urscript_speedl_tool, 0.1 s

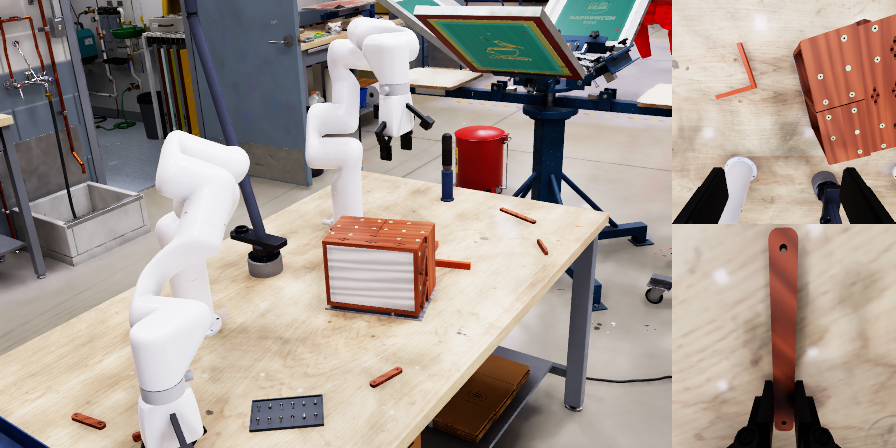R -342 863 998, 0 100 0, -87 0 -49, 17. L 120 544 1749, 0 100 0, -60 0 -80, 89. Camera 907, -3 39 92, 100 7 0

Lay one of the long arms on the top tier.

speedl(in_tool([0.003, -0.001, -0.031, 0.00, 0.00, 0.00]), a=5) # right
rq_move(255) # right
speedl(in_tool([0.000, 0.000, 0.000, 0.00, 0.00, 0.00]), a=5) # left
rq_move(0) # left
